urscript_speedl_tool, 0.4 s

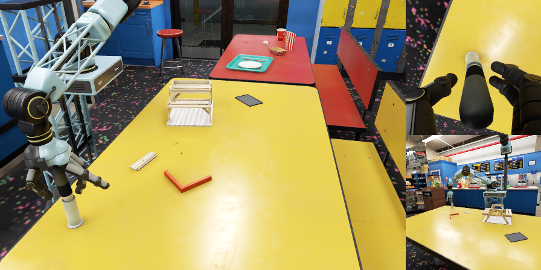R -413 586 713, 7 100 4, 97 -7 22, 62, tips 0 -44 176, 30 41 178, 0 42 178, -30 124 157. Base. Camera 729, 0 49 87, 100 1 0

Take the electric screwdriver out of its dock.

speedl(in_tool([0.000, -0.001, 0.009, 0.00, 0.00, 0.00]), a=5)
rq_move(151)
set_thumb([0.000, 0.000, 0.000])
set_index([0.000, 0.000, 0.000])
set_middle([0.000, 0.000, 0.000])
set_ring([0.000, 0.000, 0.000])
set_base([0.000, 0.000, 0.000])
